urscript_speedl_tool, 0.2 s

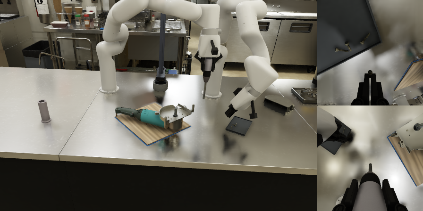R 250 394 1126, 2 98 -19, -100 1 -8, 38. L 372 599 1038, -47 87 19, -77 -29 -56, 2. Camera 674, 1 48 88, 100 -3 0

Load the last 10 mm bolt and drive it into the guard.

speedl(in_tool([0.000, 0.000, 0.000, 0.00, 0.00, 0.00]), a=5) # right
rq_move(255) # right
speedl(in_tool([-0.026, 0.004, 0.008, -0.17, -0.20, 0.66]), a=5) # left
rq_move(255) # left
